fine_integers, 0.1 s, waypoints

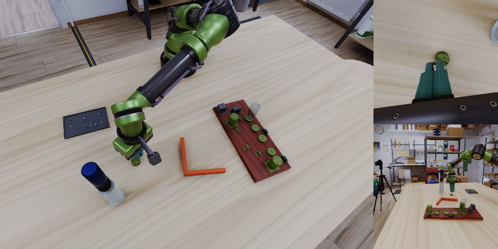R 343 -346 47, -9 -3 -100, 38 -92 0, 5. Camera 622 -380 588, -45 34 -83, 52 85 7
34315,-34628,4714,30637,6093,-1424,493

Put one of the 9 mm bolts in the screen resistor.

34754,-34112,6095,30737,5699,-1368,600
